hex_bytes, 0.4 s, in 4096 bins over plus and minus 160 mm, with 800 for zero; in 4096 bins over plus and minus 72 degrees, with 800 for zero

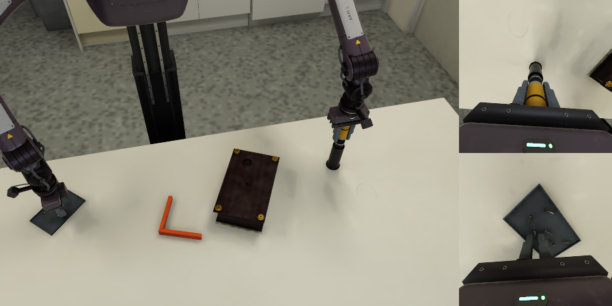R -535 1075 663, 0 100 0, -40 0 92, 11. L 353 952 860, 0 100 0, -98 0 -21, 30. Base. Camera 1100, -1 77 64, 100 1 0

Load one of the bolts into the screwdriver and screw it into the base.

7F67FE851800800800E64800800800800800800FFF800800800
